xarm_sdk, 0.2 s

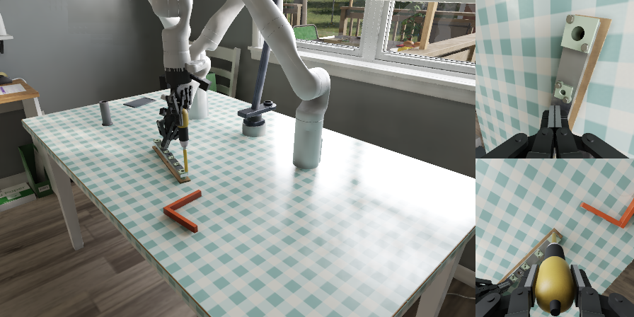R 443 153 981, 0 2 -100, 85 53 1, 36. L 396 -48 815, 50 0 -87, -87 0 -50, 0. Camera 981 1032 1339, -59 -68 -44, -76 65 -1
right.set_servo_cartesian([442.6, 153.4, 981.4, 179.2, -0.8, 122.1])
right.set_gripper_position(361)
left.set_servo_cartesian([395.9, -48.1, 815.2, -149.9, -0.1, -90.0])
left.set_gripper_position(0)

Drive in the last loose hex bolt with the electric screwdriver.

right.set_servo_cartesian([441.9, 152.5, 974.7, 179.6, -0.7, 122.0])
right.set_gripper_position(263)
left.set_servo_cartesian([397.0, -47.9, 805.2, -150.0, 0.0, -90.1])
